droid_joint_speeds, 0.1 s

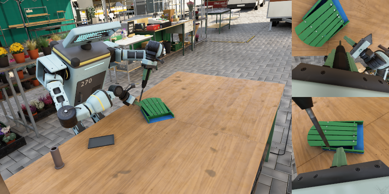R joints 85 26 -72 113 -126 57 12, 472 57 862, 26 66 -70, 93 -36 1, 0. L joints 107 39 -59 102 -76 101 66, 476 145 1018, -15 -34 -93, 3 -94 34, 31. Torso joints 390. Base. Camera 1285 -902 1484, -56 72 -41, 81 58 -9

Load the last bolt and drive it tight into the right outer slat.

[0.20, -0.64, -0.17, -0.97, 0.34, 0.02, -0.50, 1.00, 0.42, 0.22, -0.71, 0.72, -0.15, -0.15, 0.47, 1.00, 0.017, 0.000, 0.000, 0.00]
